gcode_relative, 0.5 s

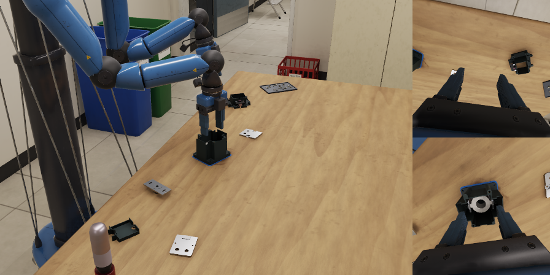R 494 60 106, -1 0 -100, 40 92 0, 59. L 384 353 174, 27 0 -96, 1 100 0, 66. Base. Camera 982 -1131 737, -35 82 -46, 92 39 -2

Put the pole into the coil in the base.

T1 G91 G1 X-4.1 Y-10.3 Z0.5 A0.0 B0.0 C0.5 S51.9
